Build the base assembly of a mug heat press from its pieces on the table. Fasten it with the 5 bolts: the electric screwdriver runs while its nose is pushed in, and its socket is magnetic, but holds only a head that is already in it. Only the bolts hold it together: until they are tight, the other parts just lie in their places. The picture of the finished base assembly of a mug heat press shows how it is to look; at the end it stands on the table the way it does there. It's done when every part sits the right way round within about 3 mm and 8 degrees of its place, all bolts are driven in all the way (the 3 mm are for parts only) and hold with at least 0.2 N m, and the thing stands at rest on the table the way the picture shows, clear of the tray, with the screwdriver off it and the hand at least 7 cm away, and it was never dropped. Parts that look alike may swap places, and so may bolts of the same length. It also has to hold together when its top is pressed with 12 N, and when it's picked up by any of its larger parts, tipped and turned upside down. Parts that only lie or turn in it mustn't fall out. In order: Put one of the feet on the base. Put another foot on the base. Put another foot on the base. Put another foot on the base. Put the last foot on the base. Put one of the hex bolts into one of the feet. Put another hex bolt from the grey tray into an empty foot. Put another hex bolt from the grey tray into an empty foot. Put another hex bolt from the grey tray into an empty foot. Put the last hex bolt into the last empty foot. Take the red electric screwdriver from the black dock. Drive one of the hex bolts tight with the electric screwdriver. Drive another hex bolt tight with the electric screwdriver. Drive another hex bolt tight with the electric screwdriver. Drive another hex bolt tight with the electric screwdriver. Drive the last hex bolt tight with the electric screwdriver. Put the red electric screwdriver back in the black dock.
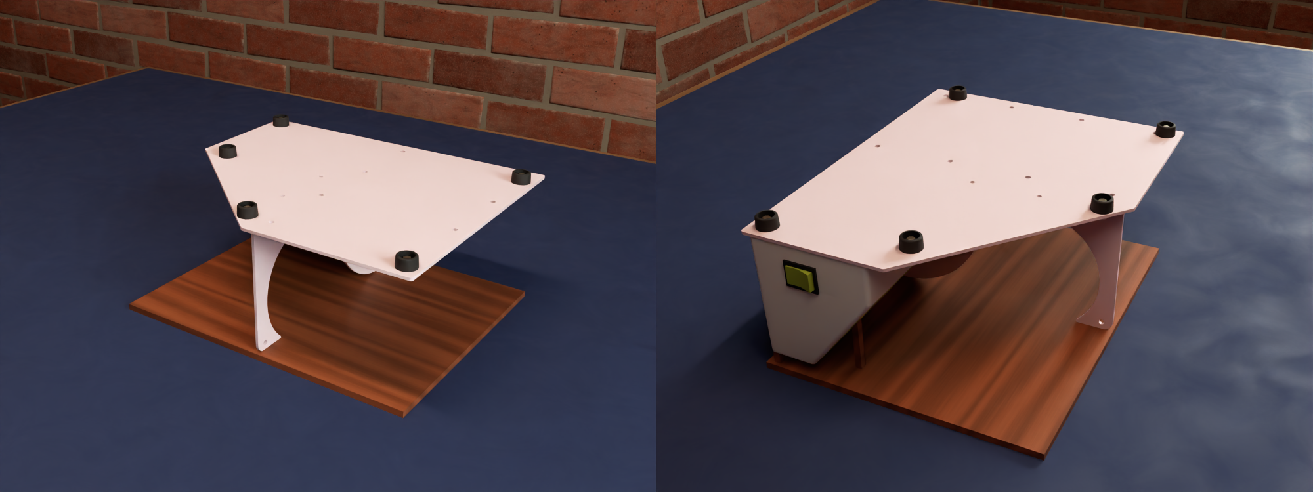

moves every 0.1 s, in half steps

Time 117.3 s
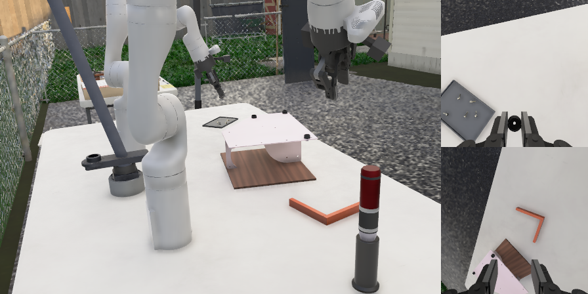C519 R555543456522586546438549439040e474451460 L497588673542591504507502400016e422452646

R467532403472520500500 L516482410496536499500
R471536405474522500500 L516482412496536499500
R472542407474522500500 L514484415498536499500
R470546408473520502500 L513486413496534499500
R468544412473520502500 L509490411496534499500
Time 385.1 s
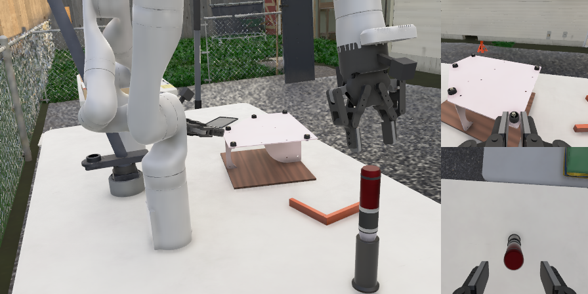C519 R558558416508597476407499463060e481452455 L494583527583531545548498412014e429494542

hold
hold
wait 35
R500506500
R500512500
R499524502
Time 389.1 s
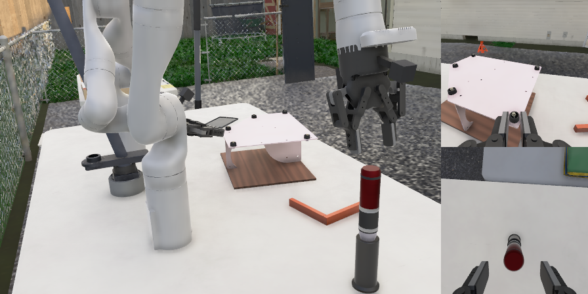C519 R558559416508597476407499463060e481452454 L494583527583531545548498412014e429494541

R501532503
R501542503
R500546500
R498546499
R498542499
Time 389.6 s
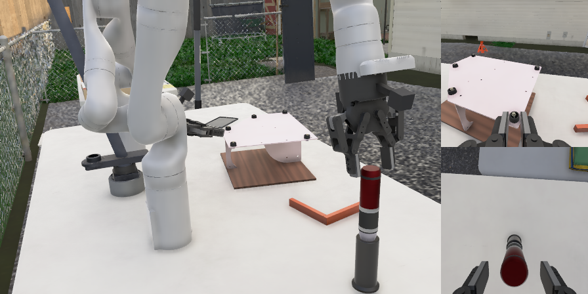C519 R559570416508597476407499463060e486453452 L494583527583531545548498412014e429494541

R500534500
R502528501
R502518501
R500512500
hold
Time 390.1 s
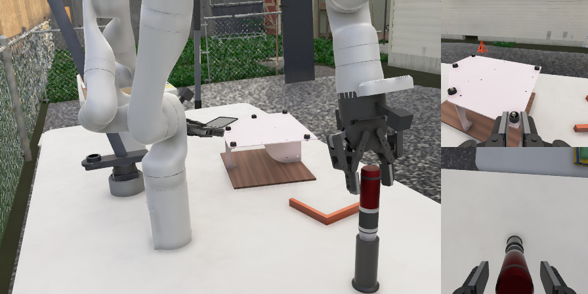C519 R559577416508597476407499463060e489454450 L494583527583531545548498412014e429494541

hold
R500500500500500500460
R500500500500500500460
R500500500500500500460
R500500500500500500460
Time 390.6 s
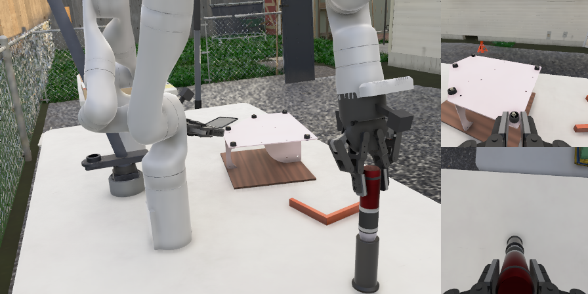C519 R559577416508597476407499463032e489454450 L494583527583531545548498412014e429494541

R500500500500500500490
R500500500500500500490
R500500500500500500490
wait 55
R500498500 L500498504
R500494500 L500496511500498504500
R500482500 L501492524501496509500
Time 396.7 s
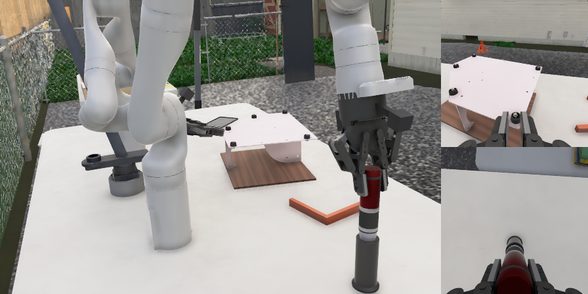C519 R559577416508597476407499463032e489454450 L494583528583532546549499413014e430494542

R498466499 L504488538501494513500
R501446498 L503484551502492518500
R503430499 L504482562503490520500
R504420500 L502478565502488522500
R502416501 L503478568503488525500
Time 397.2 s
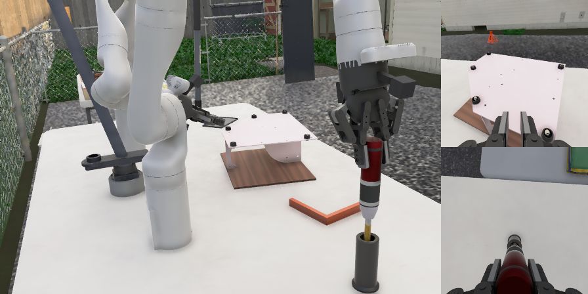C519 R559563416508597476407499463032e483452454 L495579543573544553555509417014e436482553

R500416504500498500500 L502478565503488525500
R501422513500492500500 L503480568503488525500
R501442524502486501500 L505478569501490524500
R502462539502478501500 L505480569500490522500
R500480549501472503500 L504480566496492520500
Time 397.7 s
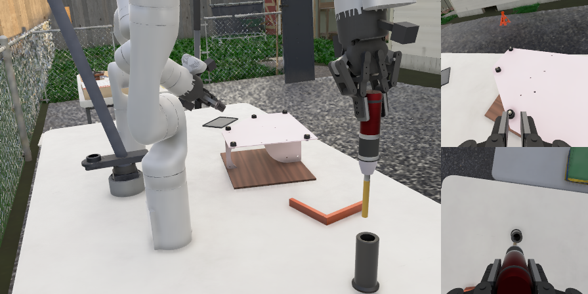C519 R559545422510597478411499454032e477451459 L496573561557557560559523422014e443471570

R499490558501468503500 L503480568494492519500
R499496562501464503500 L501476567494492519500
R499496562502462501500 L501478567494494521500
R499494562502464501500 L503478568493494519500
R497496561501464503500 L504480571493494519500
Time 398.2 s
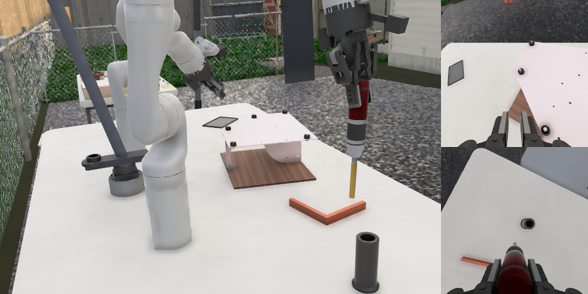C519 R559544438515597483431498427032e471450463 L497568579542569559558529424014e443460590

R497494561501464503500 L504480571493494519500
R495494561504464501500 L505478569492494516500
R497494561504464501500 L505480569490496513500
R498494559502464501500 L506482571489498513500
R498494564502464501500 L505482573489498511500
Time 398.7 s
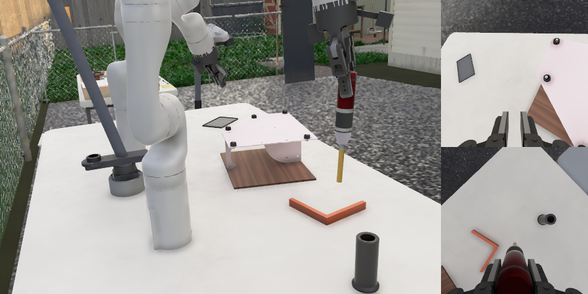C519 R559543455518598490460498409032e468450466 L498562598529579554557532424014e437454609

R498494564502464501500 L504478571488498508500
R500492565502464501500 L503476568488498508500
R499492562500464500500 L508476568488498508500
R498494559500464500500 L506480567488498508500
R498494564502464501500 L506480567486498507500
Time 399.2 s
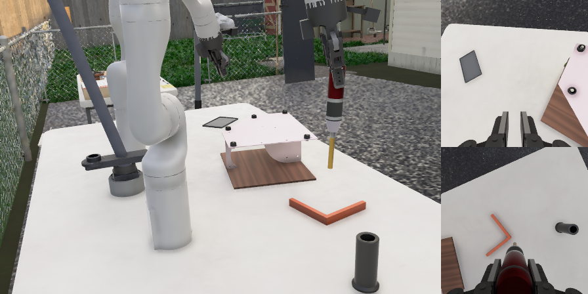C519 R559542472520598497493498400032e466450467 L499557616521586546555528421014e426450622

R499494562502464501500 L504478566489498506500
R498496564503462499500 L506478567488500502500
R499496562503464499500 L505478569490500498500
R498494564502464501500 L504478571490500498500
R499494562502464501500 L505478569490500498500
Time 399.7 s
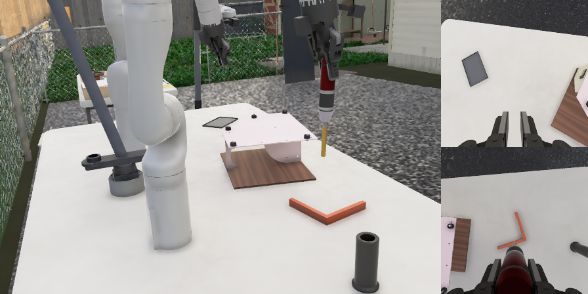C519 R559541490520598505527499404032e469450466 L501551634519591537555521419014e415450627

R496494563501464498500e518502488 L507478569491500496500
R496494563501464498500 L507478569491500496500
R496494563503462499500 L507480569491500496500
R496494563503462499500 L505480569493500497500
R496494563503464499500 L505480569493502495500
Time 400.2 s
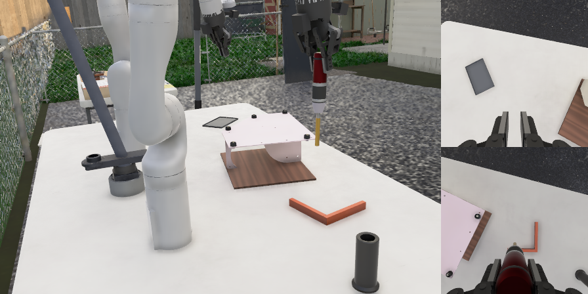C519 R558540507518598512558500418032e474450463 L503545653522593529555512418014e410450628

R498496564503464499500 L507478569495502491500
R499498562503464499500 L507478569497500490500
R501498563503464497500 L508478568497500490500
R502496561501464496500 L505478569497500490500
R498498559501466498500 L505478569500500489500
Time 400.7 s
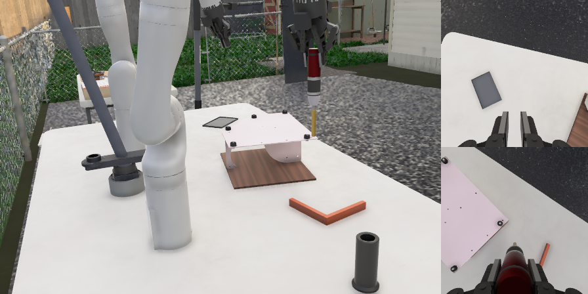C519 R557539524515597519582499442032e485452462 L505539671529592525555505417014e409450627

R496500559503468499500 L507480565499500491500
R496502552503476499500 L505482558499500491500
R498504542503482499500 L504484549498500493500
R496506531503490499500 L502490533498500495500
R499506519501496498500 L503496519
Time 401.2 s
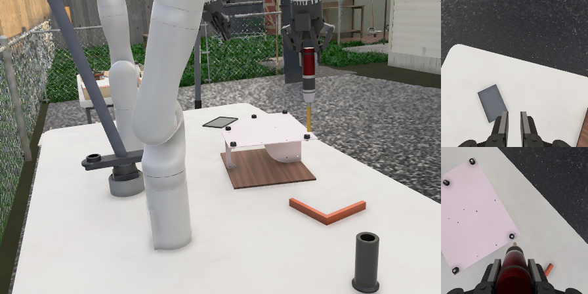C519 R556540537511597523592499460032e494454463 L506535685536590524555500417014e412450627

R498504510 L501498509501500498500
R499500502500500500500
R500498500
hold
hold
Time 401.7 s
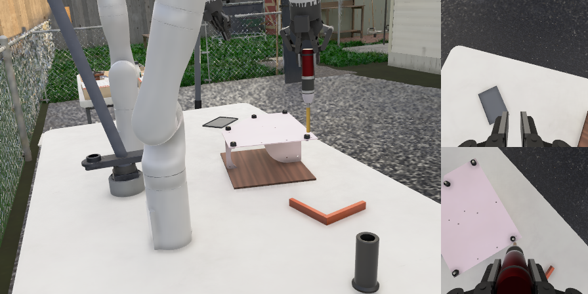C519 R556541538511597523592499460032e495454463 L506535686536590524555500417014e412450627

hold
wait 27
R503500503501500503500
R507500505
R510502508502500505500
R510504508504500506500
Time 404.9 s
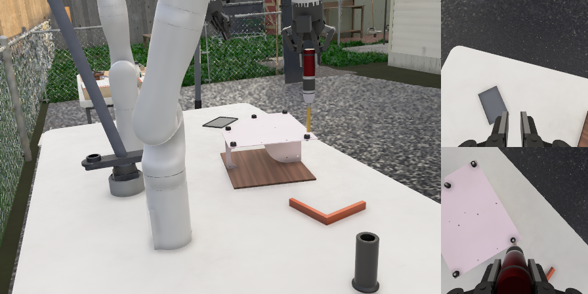C519 R557541539510596524592501460032e498455463 L506535686536590524555500417014e412450627

R507506505504500506500
R505502504
R501502503
hold
R500500500
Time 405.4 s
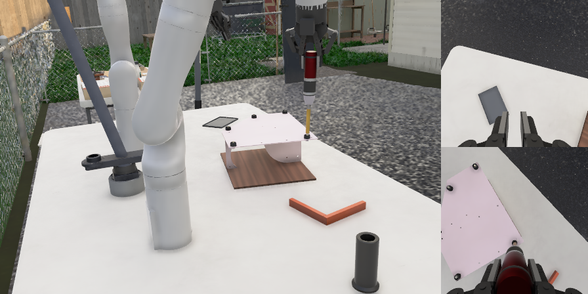C519 R558543540507596526592504461032e501456463 L506535686536590524555500417014e412450627

hold
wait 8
R497498501
R495498502499500497500
hold
hold
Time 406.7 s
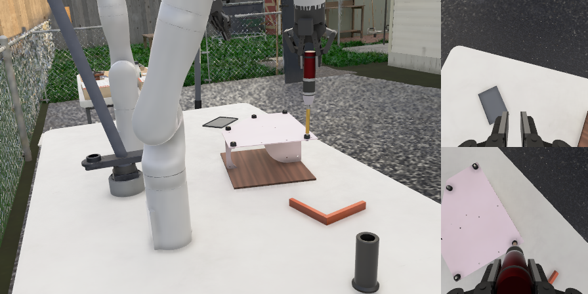C519 R558543541508596526592503461032e500456463 L506535686536590524555500417014e412450627

hold
hold
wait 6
R498504499
R498508499
R500506500
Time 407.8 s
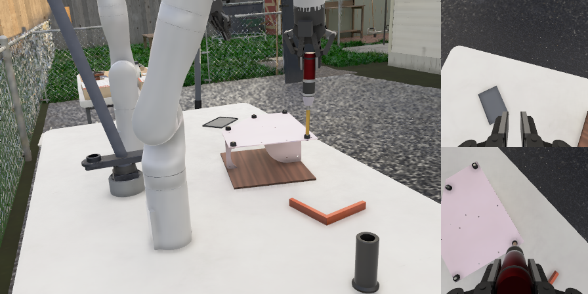C519 R558544541509596526592502460032e500456463 L506535686536590524555500417014e412450627

hold
R498502499
R497500501
hold
hold
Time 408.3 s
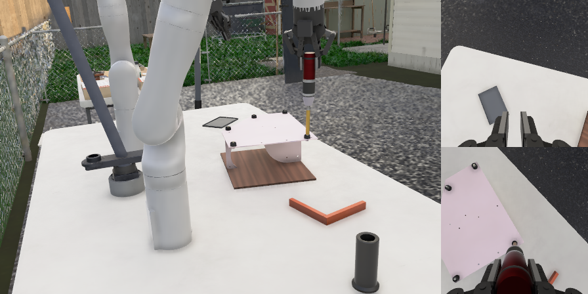C519 R558544541509596526592502460032e500456463 L506535686536590524555500417014e412450627

hold
R500504500
hold
hold
hold
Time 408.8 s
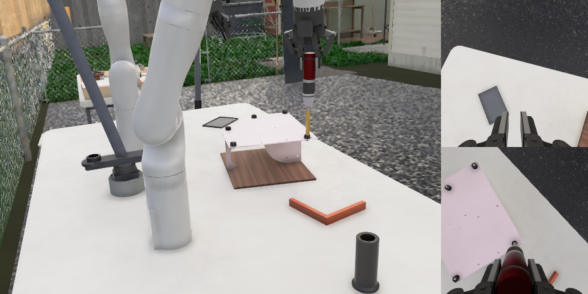C519 R558544541509596526592502460032e500456463 L506535686536590524555500417014e412450627

hold
hold
hold
hold
hold
hold
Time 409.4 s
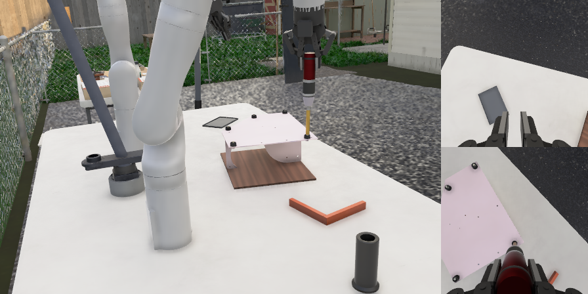C519 R558544541509596526592502460032e500456463 L506535686536590524555500417014e412450627

R498502499
R498498499
R500496500
R500496500
hold
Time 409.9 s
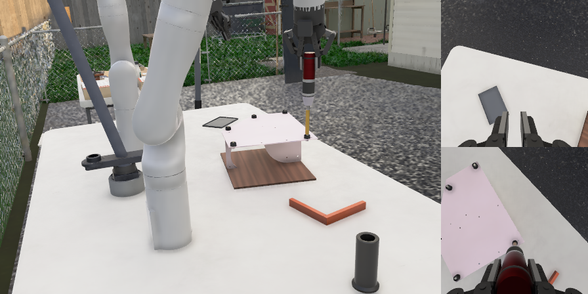C519 R557544541508596526592503461032e500456463 L506535686536590524555500417014e412450627

R500500500
R502504501
hold
hold
hold
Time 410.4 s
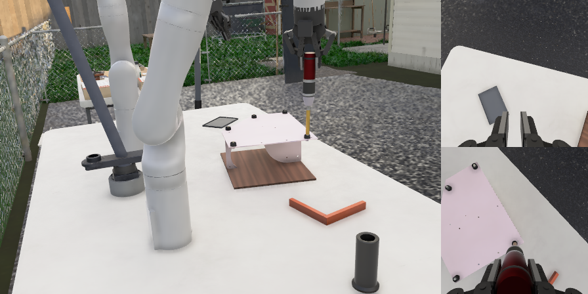C519 R558544541509596526592503460032e500456463 L506535686536590524555500417014e412450627

hold
hold
hold
hold
hold
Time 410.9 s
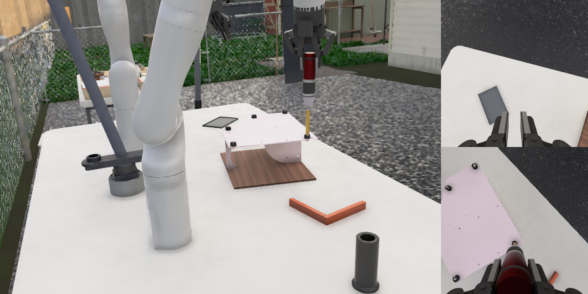C519 R558544541509596526592503460032e500456463 L506535686536590524555500417014e412450627

hold
hold
R498498499
R499492497
R499484497
R500478500
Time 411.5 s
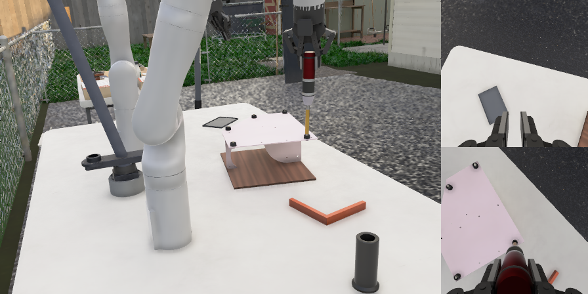C519 R558543540508596526592503461032e499456463 L506535686536590524555500417014e412450627

R498482495497500497500
R495488491496500494500
R493492491
R495496491499500497500
hold
